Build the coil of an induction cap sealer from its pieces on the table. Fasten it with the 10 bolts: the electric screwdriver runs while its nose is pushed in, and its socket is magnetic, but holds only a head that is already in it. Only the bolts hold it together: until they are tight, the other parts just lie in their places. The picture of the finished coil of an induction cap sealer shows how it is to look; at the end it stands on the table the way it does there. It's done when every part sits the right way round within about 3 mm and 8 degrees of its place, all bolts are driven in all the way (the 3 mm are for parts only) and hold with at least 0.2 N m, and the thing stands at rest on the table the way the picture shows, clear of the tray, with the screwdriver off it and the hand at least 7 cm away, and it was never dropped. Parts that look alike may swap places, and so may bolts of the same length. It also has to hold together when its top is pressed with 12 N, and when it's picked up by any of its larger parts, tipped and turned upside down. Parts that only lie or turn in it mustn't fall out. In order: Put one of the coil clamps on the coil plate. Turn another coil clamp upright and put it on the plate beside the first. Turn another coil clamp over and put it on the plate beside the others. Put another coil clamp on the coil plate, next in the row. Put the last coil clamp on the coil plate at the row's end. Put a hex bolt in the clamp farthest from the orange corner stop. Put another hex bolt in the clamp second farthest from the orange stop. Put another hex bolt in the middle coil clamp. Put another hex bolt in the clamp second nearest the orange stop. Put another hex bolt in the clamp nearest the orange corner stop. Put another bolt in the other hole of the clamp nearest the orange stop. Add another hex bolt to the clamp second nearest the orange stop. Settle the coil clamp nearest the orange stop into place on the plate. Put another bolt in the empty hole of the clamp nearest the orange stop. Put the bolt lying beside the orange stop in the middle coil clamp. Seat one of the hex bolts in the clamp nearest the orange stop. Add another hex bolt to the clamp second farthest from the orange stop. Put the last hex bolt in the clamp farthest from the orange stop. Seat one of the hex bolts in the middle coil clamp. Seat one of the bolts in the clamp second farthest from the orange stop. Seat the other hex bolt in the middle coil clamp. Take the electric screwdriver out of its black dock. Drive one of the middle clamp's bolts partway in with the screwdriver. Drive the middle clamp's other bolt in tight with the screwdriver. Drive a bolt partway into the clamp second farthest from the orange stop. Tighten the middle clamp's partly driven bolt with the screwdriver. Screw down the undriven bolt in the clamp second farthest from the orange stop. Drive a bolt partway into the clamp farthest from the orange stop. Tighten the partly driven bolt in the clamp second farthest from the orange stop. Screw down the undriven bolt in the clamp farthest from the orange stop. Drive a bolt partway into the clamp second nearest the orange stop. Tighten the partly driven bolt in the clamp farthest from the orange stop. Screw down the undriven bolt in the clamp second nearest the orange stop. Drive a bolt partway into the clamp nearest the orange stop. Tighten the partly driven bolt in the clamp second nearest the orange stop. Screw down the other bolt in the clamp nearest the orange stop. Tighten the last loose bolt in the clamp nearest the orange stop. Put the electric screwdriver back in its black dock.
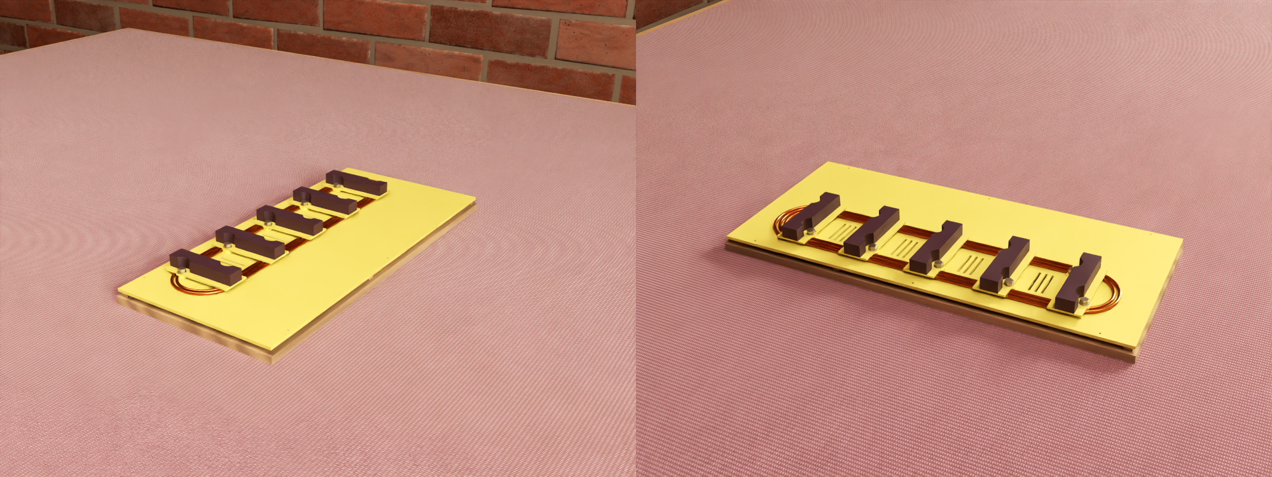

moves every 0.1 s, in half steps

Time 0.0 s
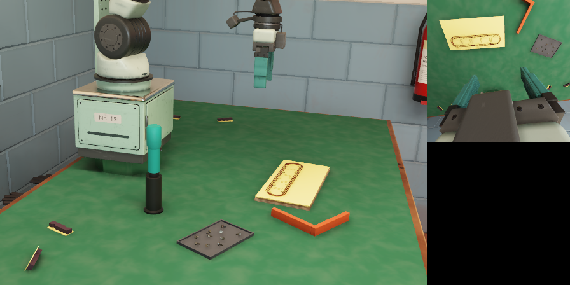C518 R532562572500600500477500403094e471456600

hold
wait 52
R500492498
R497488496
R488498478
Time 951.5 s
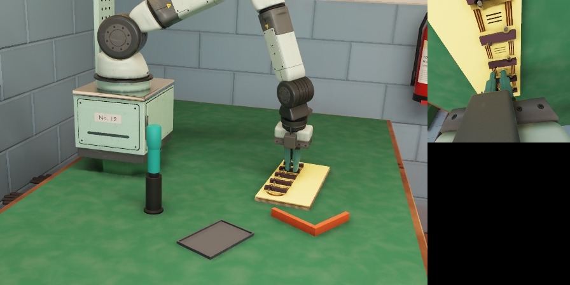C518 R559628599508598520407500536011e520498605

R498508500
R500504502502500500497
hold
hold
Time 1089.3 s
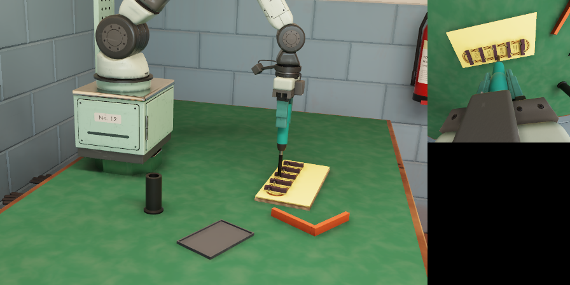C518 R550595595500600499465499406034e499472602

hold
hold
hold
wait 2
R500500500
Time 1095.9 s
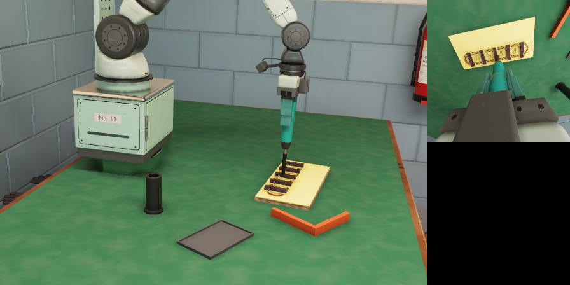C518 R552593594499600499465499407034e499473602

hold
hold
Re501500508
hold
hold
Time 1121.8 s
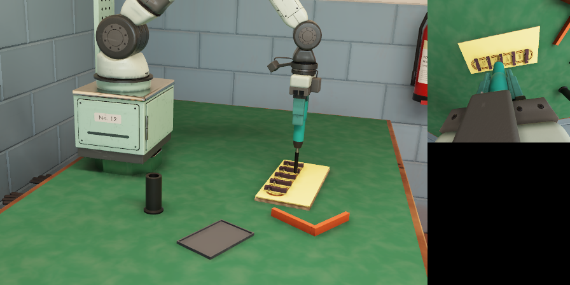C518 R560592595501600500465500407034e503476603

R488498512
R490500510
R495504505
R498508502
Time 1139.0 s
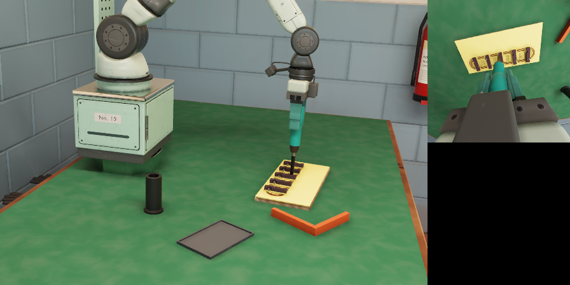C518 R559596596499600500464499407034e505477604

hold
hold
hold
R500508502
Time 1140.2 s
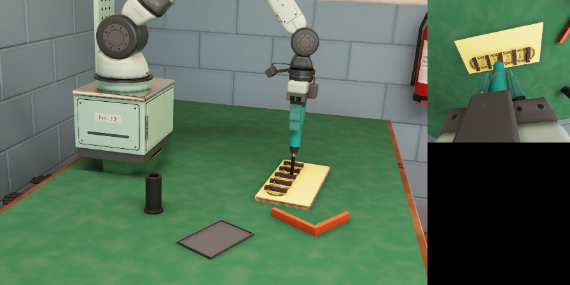C518 R559597596499600500465500407034e505478604

hold
R500508502
hold
hold
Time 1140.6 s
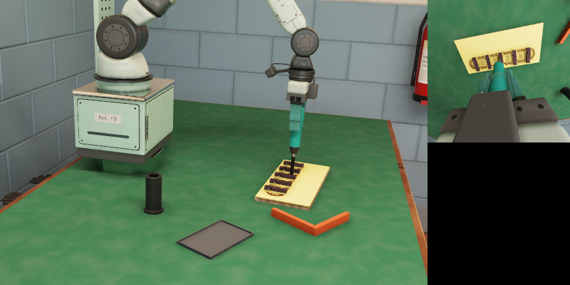C518 R559597596499600500465499406034e505478604

R500508500
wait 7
R500510500
hold
R500508502
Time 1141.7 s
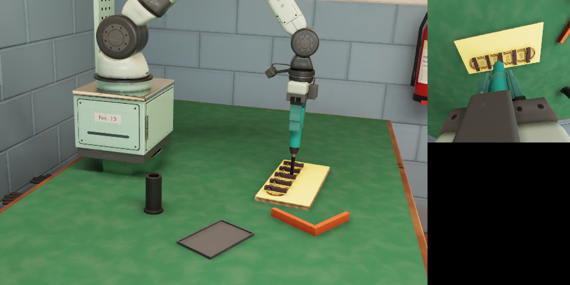C518 R559597596499600500465500406034e505478604

R500506502
R500500500
R500498500
hold
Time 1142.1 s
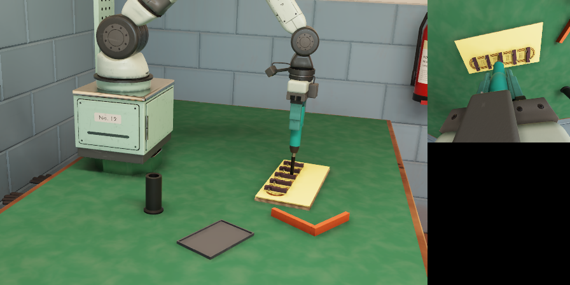C518 R559596596499600500465500407034e505477604

hold
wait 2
Re501502508
hold
hold
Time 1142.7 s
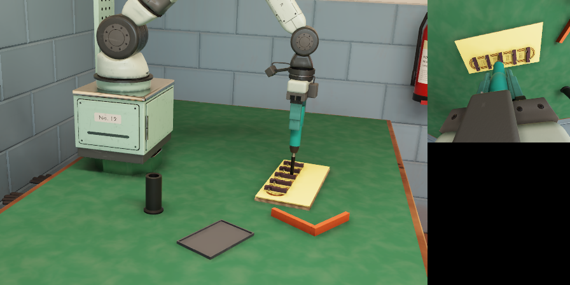C518 R559596596499600500465500407034e505477605

hold
hold
hold
hold
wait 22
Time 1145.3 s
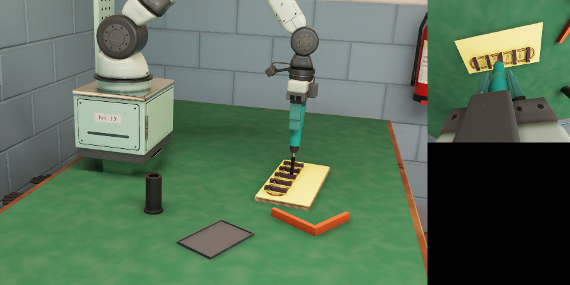C518 R559596596499600500465500407034e505477605

hold
hold
hold
R498502502500500498500
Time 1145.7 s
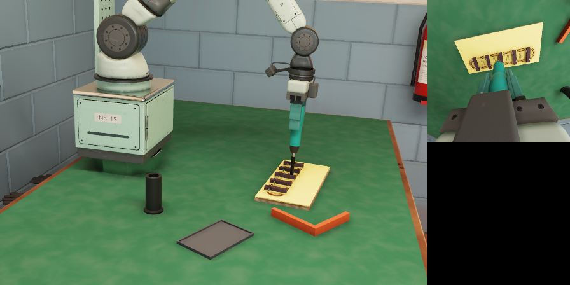C518 R559596596499600500465500407034e505477605

R499502504498500498500
R501502508494500501500
R504504511492500501500
R505504515491500504500
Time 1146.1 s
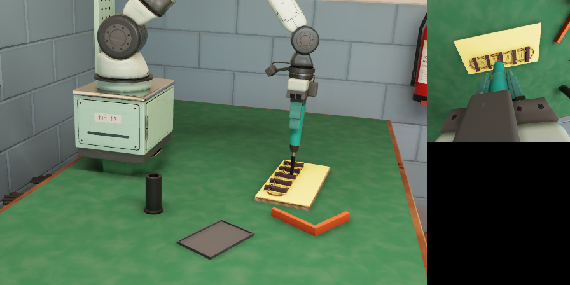C518 R559596598498600494465494407034e505477609

R506504519489500504500
R506506521487500505500
R508506521487500505500
R508506521487500506500
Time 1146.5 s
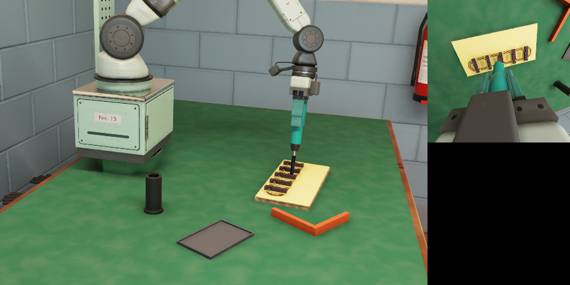C518 R561596602494598483465481408034e508480619

R508508523485500505500
R508508523485500505500
R508508521487500505500
R508510521487500505500
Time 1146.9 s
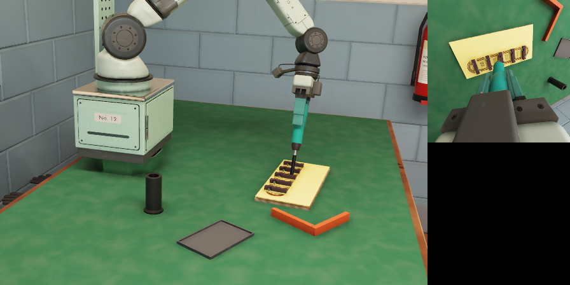C518 R562598607489595470466468412034e510485629

R508510521487500505500
R506508519489500504500
R505506515491500504500
R505504513493500503500
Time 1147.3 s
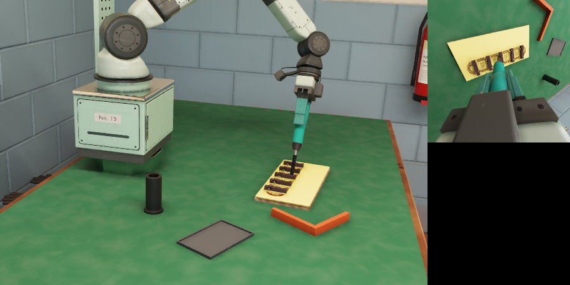C518 R564599611485590460468457416034e512490637

R504502511494500503500
R501502506496500501500
R501500504496500501500
R500496502
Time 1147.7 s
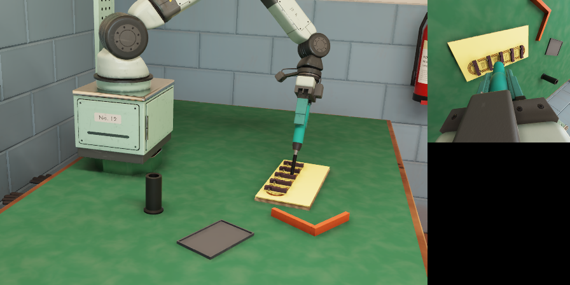C518 R564599612484589457468455417034e513492640

R503490504
R503482504504502497500
R504478501507506495500
R501476496510512490500
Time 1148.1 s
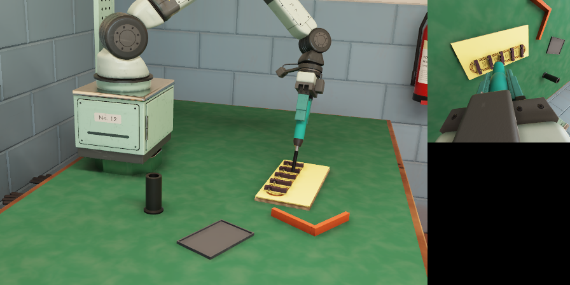C518 R565596612486591461464459416034e512490638

R500478490516518487500
R500480488518522487500
R500482488518522487500
R500488488518522487500
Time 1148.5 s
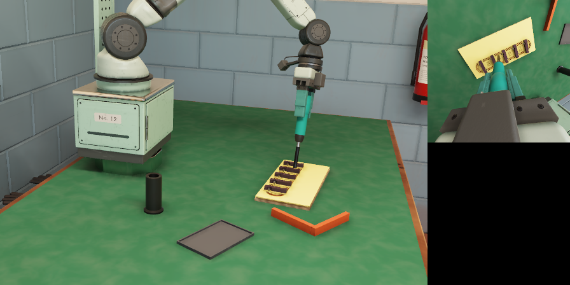C518 R565592610490596474449473418034e509483631

R499490486520522486500
R500492488520522488500
R500494488520522488500
R500498490521522490500
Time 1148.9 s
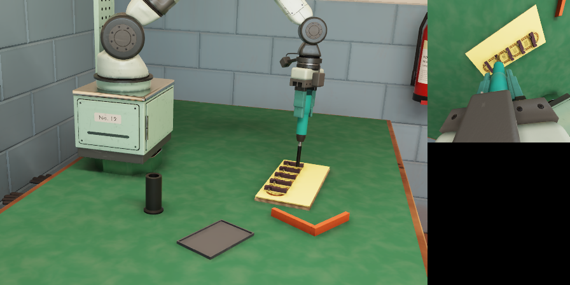C518 R565591607498600492432493427034e506479622

R502500489519520492500
R503504493511512496500
R501508496
hold
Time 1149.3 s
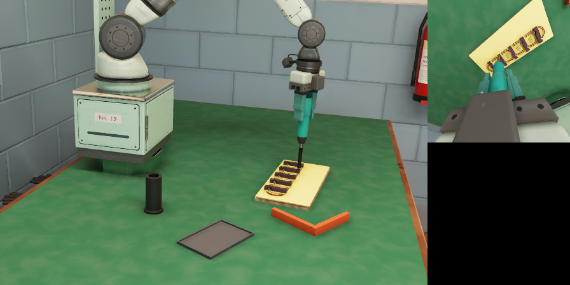C518 R565593606500600500427500432034e506478616

hold
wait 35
R498498502
R497498507
R496498513502500498500
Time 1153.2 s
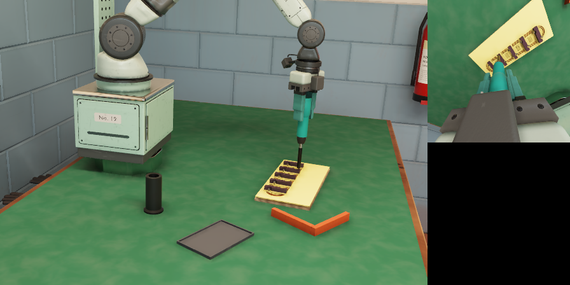C518 R565592606500600500427499432034e506478617

R495498515
R495498515500500500500
R496500511
R497502505
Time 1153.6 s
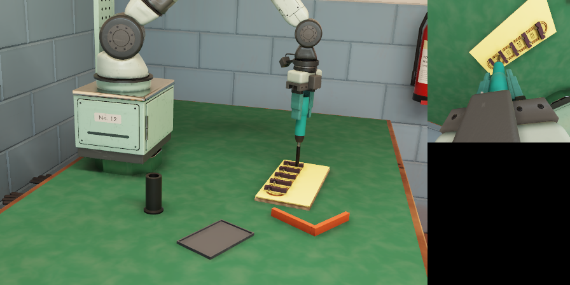C518 R564593609500600500427500432034e505477618

R498506502
R500506502
R500506500
hold
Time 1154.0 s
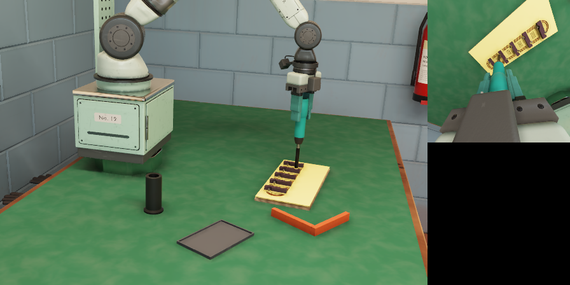C518 R564594610500600500427500432034e506478618

hold
hold
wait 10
R500500500
hold
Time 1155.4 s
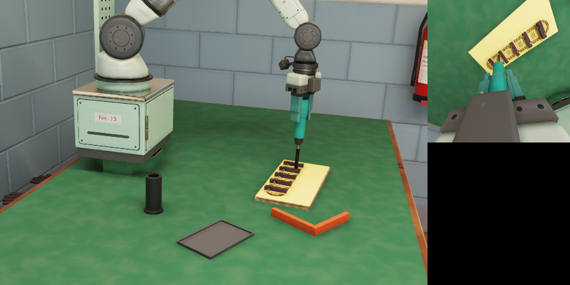C518 R563594610500600500427500432034e506478618

hold
hold
hold
hold
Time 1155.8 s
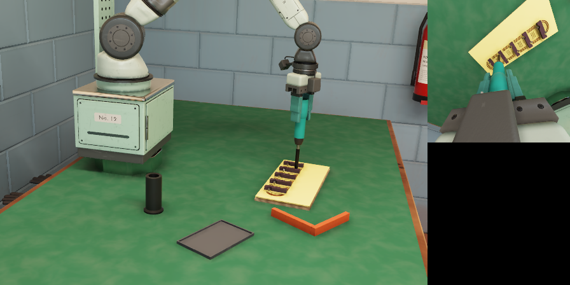C518 R563594610500600500427500432034e506478618

hold
hold
hold
R500500500
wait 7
R500500502
hold
hold
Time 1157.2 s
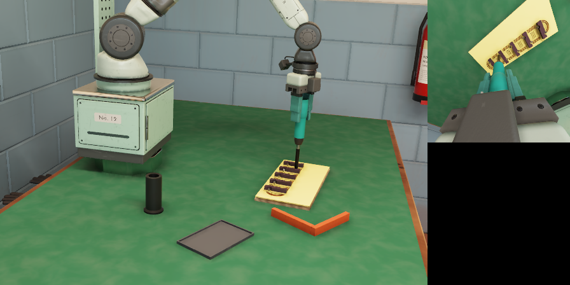C518 R564594610500600500427500432034e506478618

hold
hold
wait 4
R500500502
hold
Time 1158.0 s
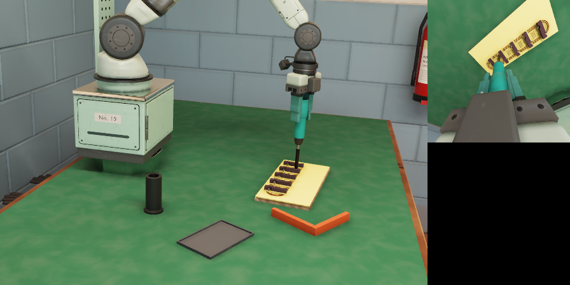C518 R564594610500600500427500432034e506478618

hold
hold
hold
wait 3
R500498500
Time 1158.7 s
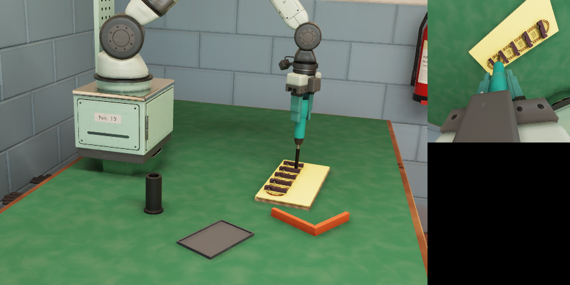C518 R564594610500600500427500432034e506478618

R500494500
R500492500
R500492500
R500494500
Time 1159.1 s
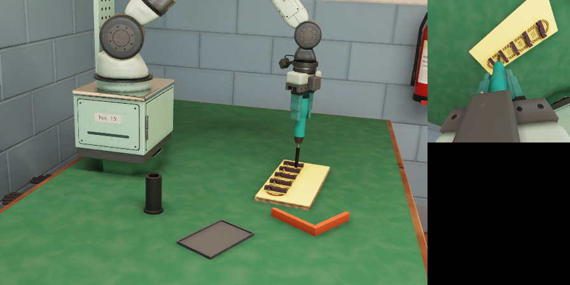C518 R564593610500600500427500432034e506478618

R500494500
hold
R500496500
R500494500
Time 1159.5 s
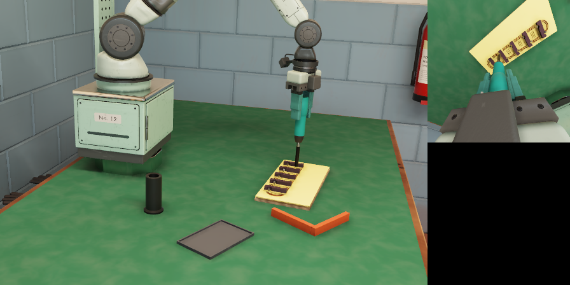C518 R564593610500600500427500432034e505477618

hold
hold
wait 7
R501498496
R504498489
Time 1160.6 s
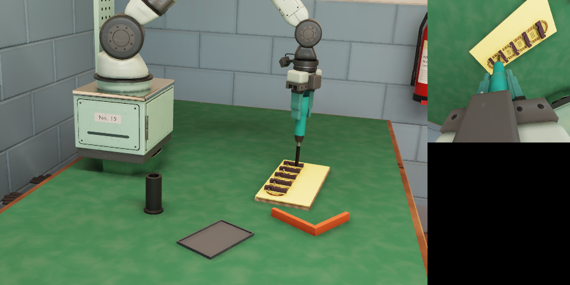C518 R564592609500600500427500432034e505477618

R505498483
R505498483
R506498487
R504498491
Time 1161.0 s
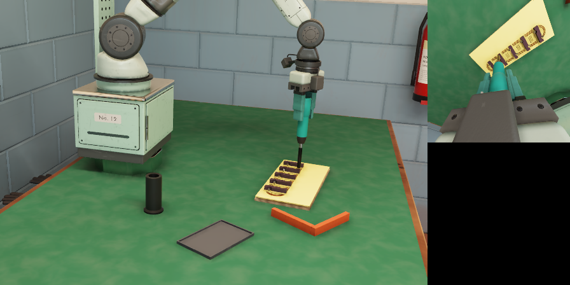C518 R565592606500600500427500432034e506478616

hold
hold
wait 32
R497498505
R494498509
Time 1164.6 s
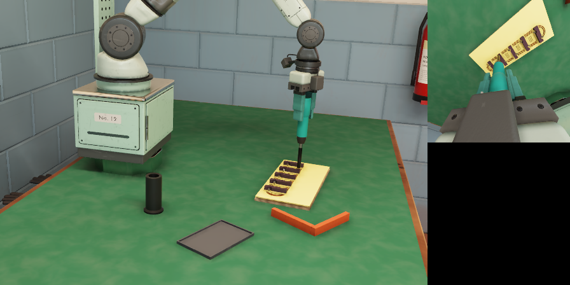C518 R564592607500600500427500432034e506478616

R492498512
R492498512
R494498509
hold
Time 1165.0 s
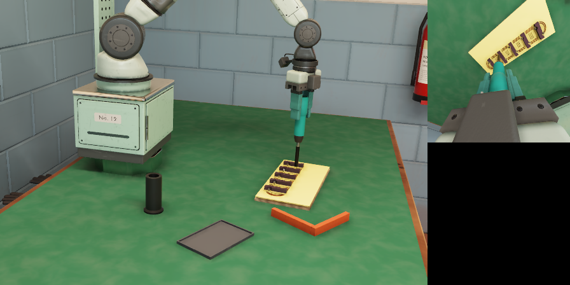C518 R563592609500600500427500432034e505477618

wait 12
R500500500
R500502500
R500504500
R500504500
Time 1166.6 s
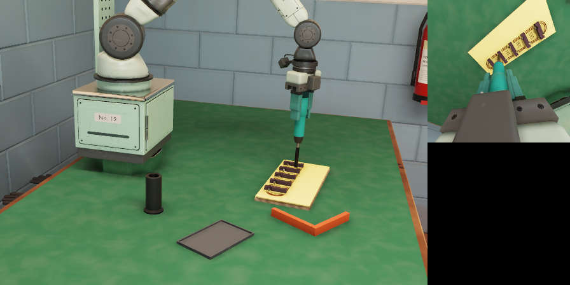C518 R563593609500600500427500432034e505477618

R500504500
hold
hold
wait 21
R500500500
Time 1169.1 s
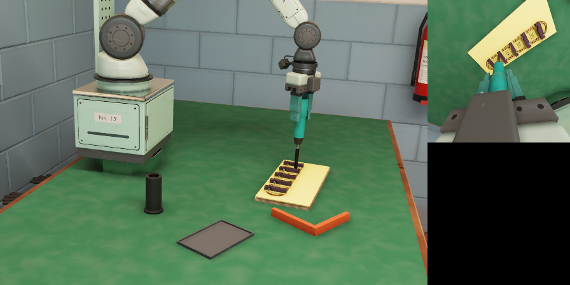C518 R563594609500600500427500432034e506478618

R500502500
hold
R500500500
R500500500
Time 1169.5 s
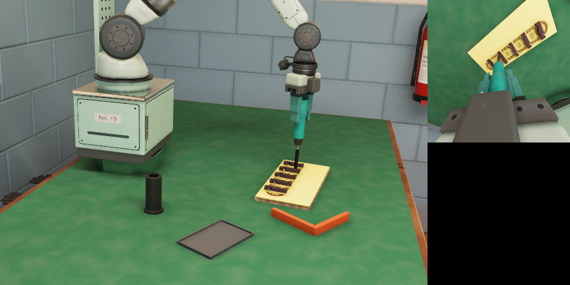C518 R563595609500600500427500432034e506478618

hold
R500500500
hold
hold
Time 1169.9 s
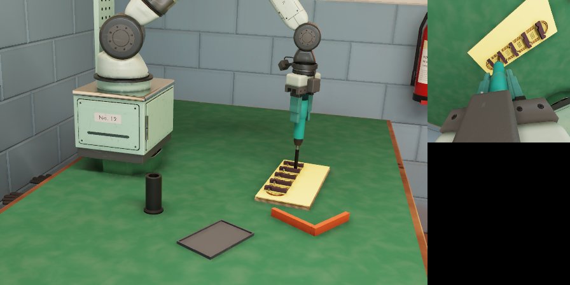C518 R563595609500600500427500432034e506478617

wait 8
R502500498
hold
hold
hold
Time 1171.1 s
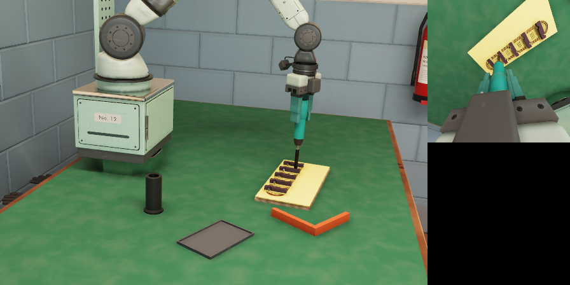C518 R563595609500600501427500432034e506478617

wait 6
R500500500
hold
hold
R500500500
hold
hold
hold
hold
R498500500
hold
